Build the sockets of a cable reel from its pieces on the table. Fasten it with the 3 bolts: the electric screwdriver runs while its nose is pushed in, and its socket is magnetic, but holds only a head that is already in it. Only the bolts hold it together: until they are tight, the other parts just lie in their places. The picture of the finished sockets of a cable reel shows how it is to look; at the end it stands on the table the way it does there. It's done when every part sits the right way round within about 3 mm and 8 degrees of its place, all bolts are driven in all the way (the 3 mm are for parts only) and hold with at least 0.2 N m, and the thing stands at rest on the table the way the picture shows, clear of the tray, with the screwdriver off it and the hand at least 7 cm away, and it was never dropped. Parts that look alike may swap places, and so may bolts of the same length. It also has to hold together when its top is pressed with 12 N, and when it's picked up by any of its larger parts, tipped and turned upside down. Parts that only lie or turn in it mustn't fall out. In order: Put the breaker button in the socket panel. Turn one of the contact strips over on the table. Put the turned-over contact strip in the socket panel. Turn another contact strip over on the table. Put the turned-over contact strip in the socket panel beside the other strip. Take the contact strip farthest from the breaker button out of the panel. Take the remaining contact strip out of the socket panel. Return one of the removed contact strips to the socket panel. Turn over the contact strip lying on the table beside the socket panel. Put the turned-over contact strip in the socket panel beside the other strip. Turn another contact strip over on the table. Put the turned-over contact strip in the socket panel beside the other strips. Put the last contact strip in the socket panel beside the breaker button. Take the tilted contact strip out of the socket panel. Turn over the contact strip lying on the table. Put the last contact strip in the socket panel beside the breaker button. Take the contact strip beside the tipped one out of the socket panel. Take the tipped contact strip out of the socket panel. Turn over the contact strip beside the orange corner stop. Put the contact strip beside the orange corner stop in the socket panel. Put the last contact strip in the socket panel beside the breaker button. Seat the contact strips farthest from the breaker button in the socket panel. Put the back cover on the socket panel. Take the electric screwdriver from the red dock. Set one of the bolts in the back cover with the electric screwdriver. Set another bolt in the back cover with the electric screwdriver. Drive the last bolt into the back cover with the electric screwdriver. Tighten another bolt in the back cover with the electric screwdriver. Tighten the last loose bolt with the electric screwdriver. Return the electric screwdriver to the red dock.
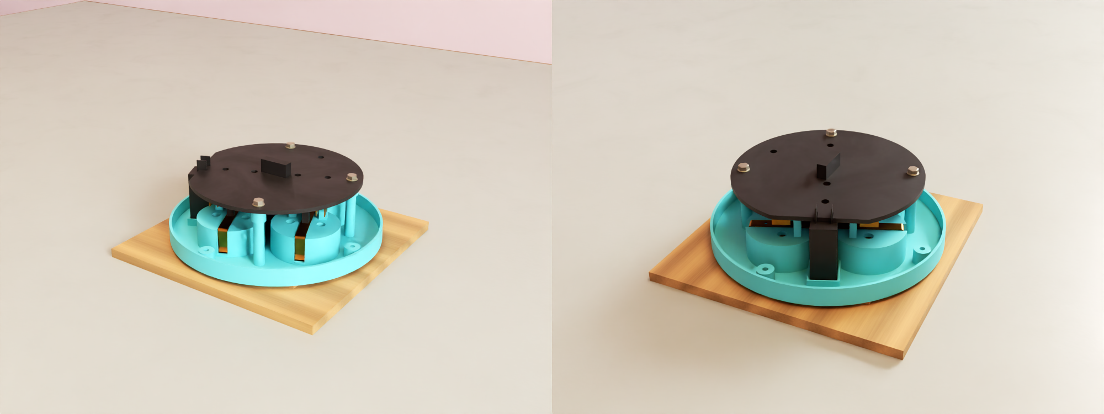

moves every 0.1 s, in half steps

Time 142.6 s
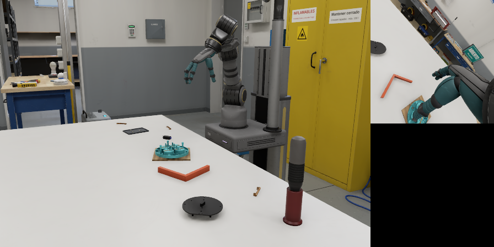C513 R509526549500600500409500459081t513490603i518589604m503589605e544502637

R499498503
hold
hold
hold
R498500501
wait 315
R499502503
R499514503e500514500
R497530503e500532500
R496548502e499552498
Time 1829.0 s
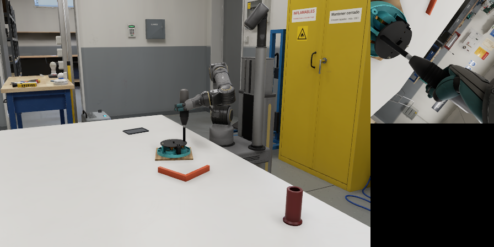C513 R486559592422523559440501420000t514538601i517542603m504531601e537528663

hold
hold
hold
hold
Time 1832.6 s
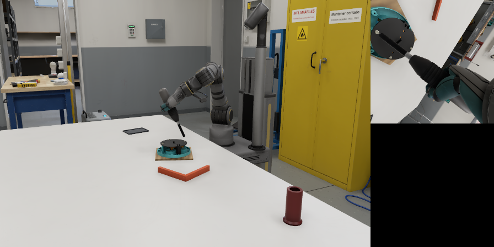C513 R472558590437547562446530422000t514538601i517542603m504531601e531531659

R499486503
hold
hold
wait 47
R497494499498500501500
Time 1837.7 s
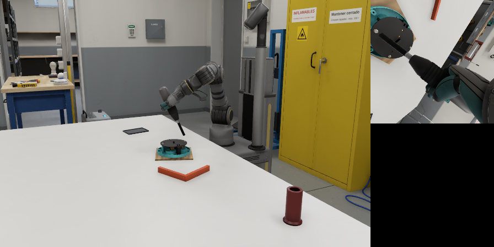C513 R472558590437547562446530422000t514538601i517542603m504531601e531531659

R496482495494500507500
R489474489492500518500
R479478480492500533500
R469490472493500546500
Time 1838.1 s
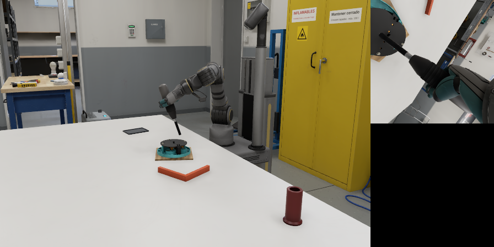C513 R470554588432541561442520421000t514538601i517542603m504531601e532532659

R465500467495500552500
R468500470495498547500
R476500477495498536500
R484500487497498525500
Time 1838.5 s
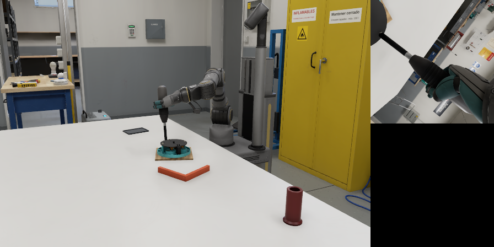C513 R465554583423524559439503421000t514538601i517542603m504531601e532534654

hold
hold
R498498501
hold
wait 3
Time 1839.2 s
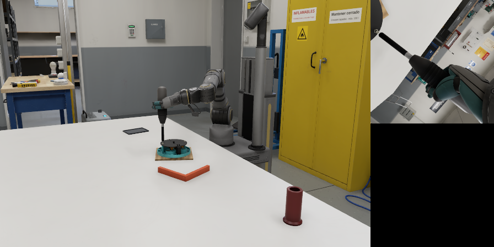C513 R464554582422520559440500420000t514538601i517542603m504531601e532535653

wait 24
R499500503
R499502503
R499506503
R500506500
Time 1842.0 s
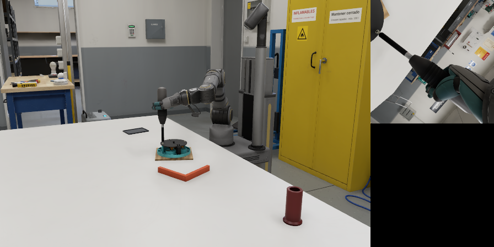C513 R464555582422520559440500420000t514538601i517542603m504531601e532535653

R500508500
R500508500
R499508503
R499506503
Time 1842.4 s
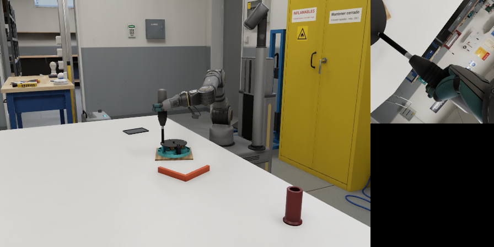C513 R464557582422520559440500420000t514538601i517542603m504531601e532535653

R499506503
R499508503
hold
R498504501
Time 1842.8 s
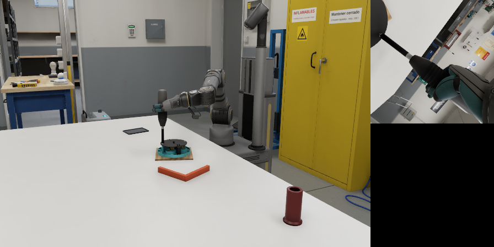C513 R464557583422521559440500420000t514538601i517542603m504531601e532535653

R498502501
R498502501500500500500
hold
R498502501
hold
R498504501
hold
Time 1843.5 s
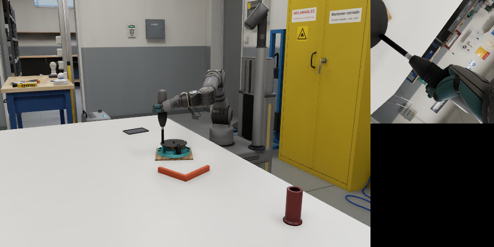C513 R464558582422521559440500420000t514538601i517542603m504531601e532535653

hold
hold
hold
hold
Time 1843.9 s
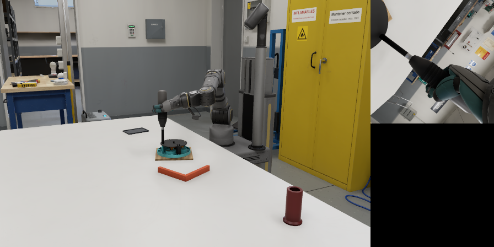C513 R464558582422521559440500420000t514538601i517542603m504531601e532535653

hold
hold
R498504501
hold
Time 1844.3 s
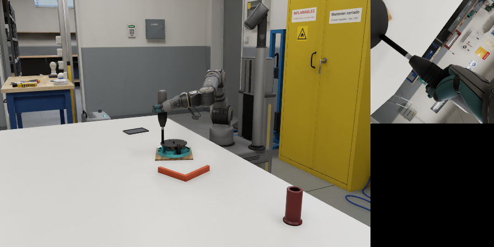C513 R464558582422521559440500420000t514538601i517542603m504531601e532535653

hold
hold
hold
hold
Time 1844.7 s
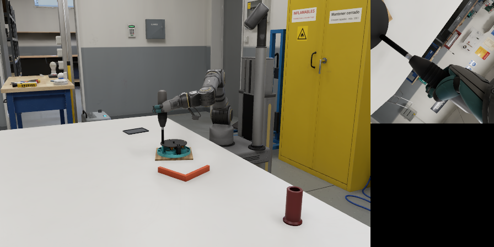C513 R464558582422521559440500420000t514538601i517542603m504531601e532535653

hold
hold
hold
hold
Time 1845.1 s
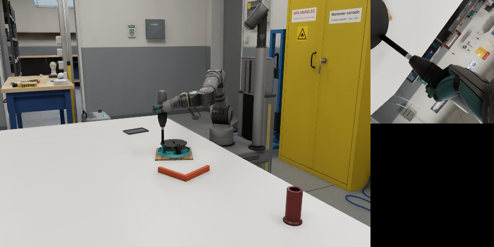C513 R464558582422521559440500420000t514538601i517542603m504531601e532535653

R498504501
hold
hold
hold
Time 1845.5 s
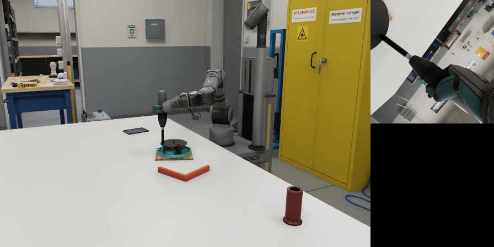C513 R464558582422521559440500420000t514538601i517542603m504531601e532535653

hold
hold
hold
hold
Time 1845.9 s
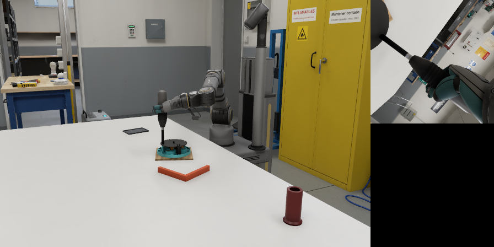C513 R464558582422521559440500420000t514538601i517542603m504531601e532535653

R499504503
hold
hold
R500502500
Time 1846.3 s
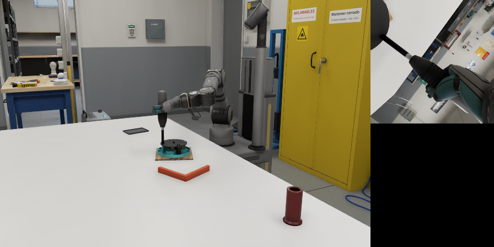C513 R464558583422521559440500420000t514538601i517542603m504531601e532535653

hold
R498504501
R498504501
hold
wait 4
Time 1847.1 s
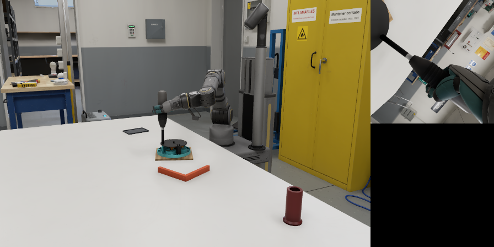C513 R464558582422522559440500420000t514538601i517542603m504531601e532535653

Re529502491
hold
hold
hold
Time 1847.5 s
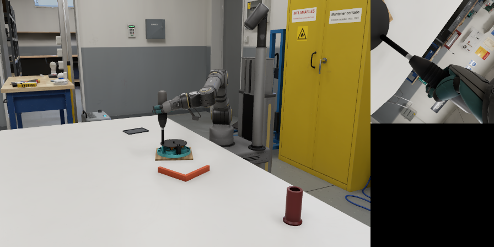C513 R464558582422521559440500420000t514538601i517542603m504531601e536536652

R498500501
R499494503
R496492502501500497500
R489496500501500493500
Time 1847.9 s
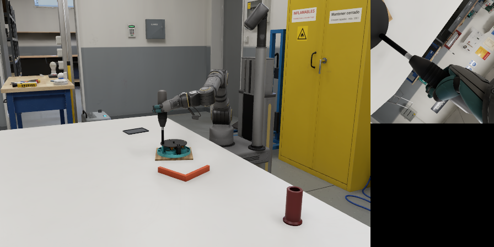C513 R464558582422522559440501420000t514538601i517542603m504531601e536535652

R485500500503500486500
R478502500503500481500
R476504499502500478500
R472504496503500475500
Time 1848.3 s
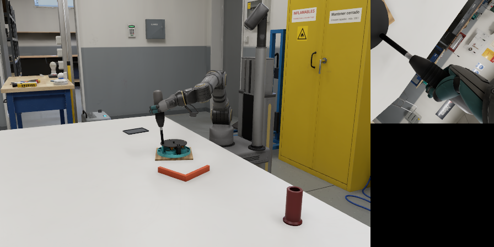C513 R461559582425528560440508421000t514538601i517542603m504531601e534537651

R471508497503500475500
R469510498503500475500
R470512499502498473500
R470514499504498472500
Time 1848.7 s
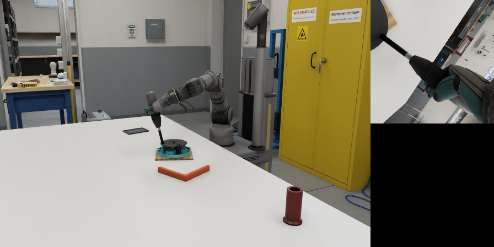C513 R456561581430538560442518421000t514538601i517542603m504531601e530539649

R469512498505500474500
R472512496504500477500
R475510497503500481500
R483508500502500484500
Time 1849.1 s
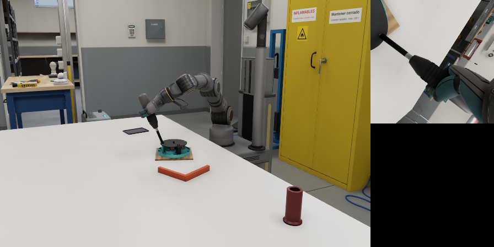C513 R452563581435545561445527421000t514538601i517542603m504531601e525545645

R489504500
R494500500
R498496501
R500494500
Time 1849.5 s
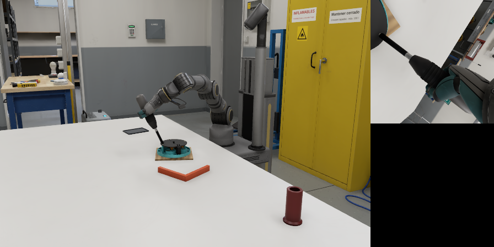C513 R451563581437547562445530422000t514538601i517542603m504531601e523548644

R500490500
R500486500
R499482503
R501478502
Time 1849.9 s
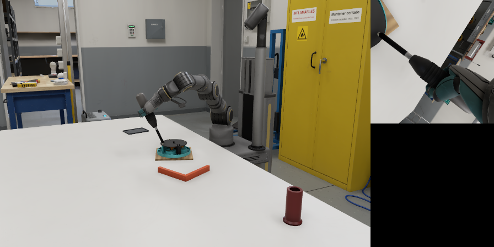C513 R451562580437546562445530422000t514538601i517542603m504531601e523548643

R501474502
R501470502
R500474504
hold
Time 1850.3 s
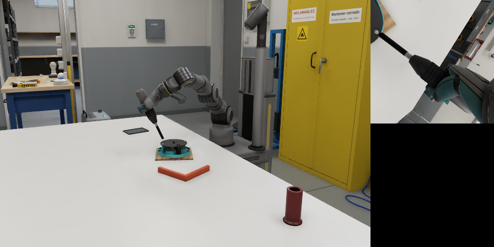C513 R451558580437547562445529422000t514538601i517542603m504531601e522551641

hold
hold
hold
R501498502
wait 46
R500492506497500499500
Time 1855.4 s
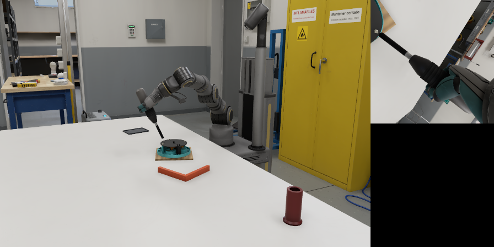C513 R451557580436546562445529422000t514538601i517542603m504531601e522551641

R503484514496500500500
R508472520493500503500
R511464526491500504500
R511462526491500504500
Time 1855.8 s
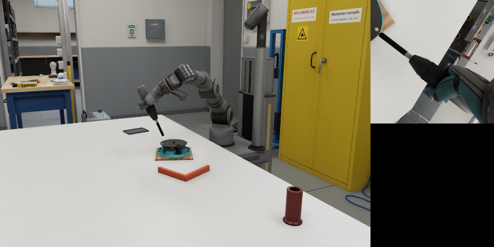C513 R452554583436547560445526421000t514538601i517542603m504531601e524545645

R507468523
R505478517494500500500
R505488511
R502494506
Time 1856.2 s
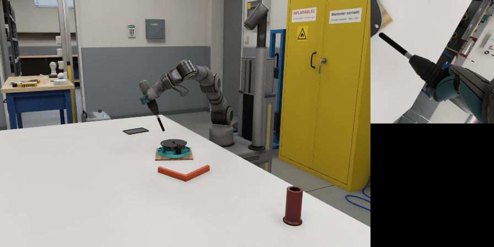C513 R453550586435548559445523420000t514538601i517542603m504531601e525540650

hold
Rm500502501
hold
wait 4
B499504500
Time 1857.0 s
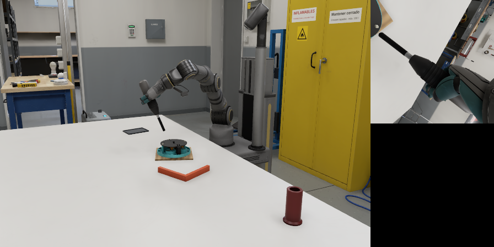C513 R453550586435548559445523420000t513538601i517542603m504532601e526540650

B498511500
B496520501
B494527501
B493534501
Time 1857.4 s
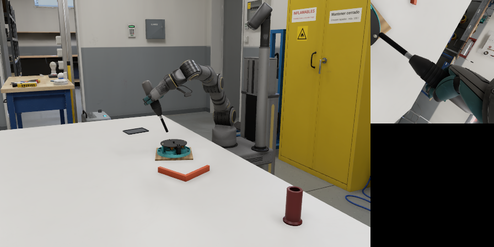C513 R457550580435548559445523420000t513538601i517542603m504532601e530540644

B491541501
B490548501
B489554501
B488559502
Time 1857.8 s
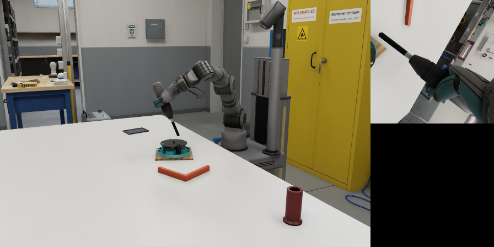C513 R469550563435548558445523420000t513538601i517542603m504532601e542540628

B486563502
B486566502
Rm500502502 B485569502
B485572502
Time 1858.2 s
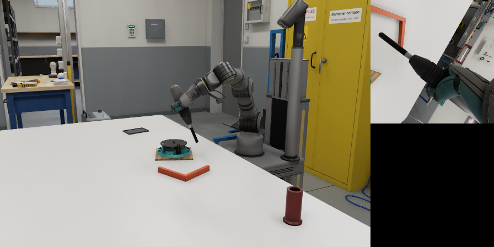C513 R487550540434548558446523419000t514538601i517542603m504532601e559540606

B485573502
B485573502
B484573502
B485571502
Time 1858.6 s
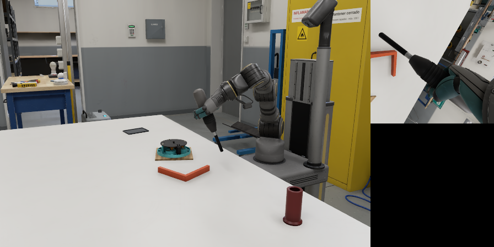C513 R506550515434548558446523419000t514538601i517542603m504532601e578540580

B485569502
B486566502
B487562502
B488557501
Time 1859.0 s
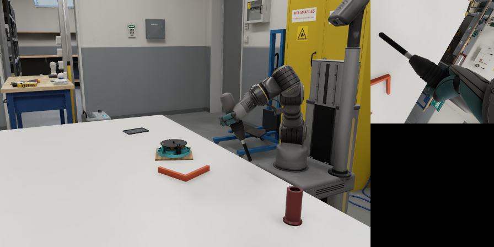C513 R524550492434548557446523419000t514538601i517542603m504532601e595540558

B489552501
B490546501
B492539501
B494532501
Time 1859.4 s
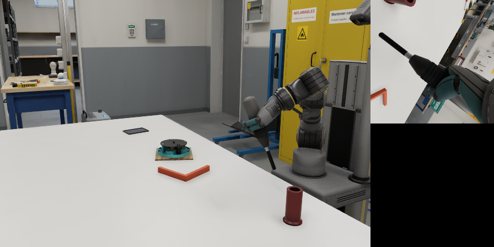C513 R537550475434548557447523419000t514538601i517542603m504532601e608540542

B495525501
B496517501
B498509500
hold
